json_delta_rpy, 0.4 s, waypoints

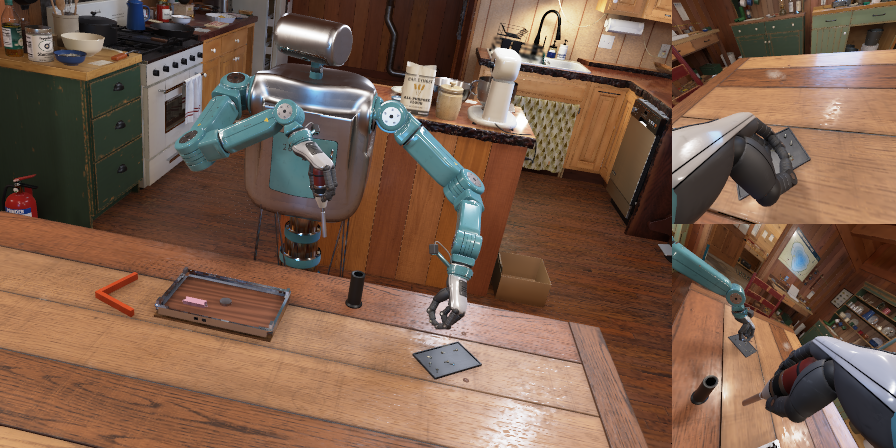R 419 110 324, 8 16 -98, 65 74 18, 25, tips 15 24 124, 23 65 125, 6 64 125. L 531 442 74, 13 -50 -86, -83 -52 18, 0, tips 18 -39 106, 20 -51 108, 7 -45 63. Base. Camera 1771 295 911, -89 -9 -44, -16 98 12

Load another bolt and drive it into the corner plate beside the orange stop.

{"right": {"position": {"x": 1.3, "y": 2.1, "z": -3.5}, "rotation": {"roll": 0.5, "pitch": -0.1, "yaw": -0.2}, "grip": 0.11, "thumb": {"thumb_x": 2.9, "thumb_y": 35.0, "thumb_z": -14.0}, "index": {"index_x": -1.5, "index_y": -15.7, "index_z": -5.2}, "middle": {"middle_x": 0.1, "middle_y": -14.3, "middle_z": -6.2}}, "left": {"position": {"x": -23.4, "y": -88.5, "z": 37.1}, "rotation": {"roll": -20.7, "pitch": -1.2, "yaw": -15.9}, "thumb": {"thumb_x": 1.0, "thumb_y": -5.0, "thumb_z": -2.0}, "index": {"index_x": 0.8, "index_y": 5.0, "index_z": -3.1}, "middle": {"middle_x": 0.0, "middle_y": 0.5, "middle_z": 0.3}}, "base": {"forward": 0.1, "left": 0.1, "turn_left": 0.0}}
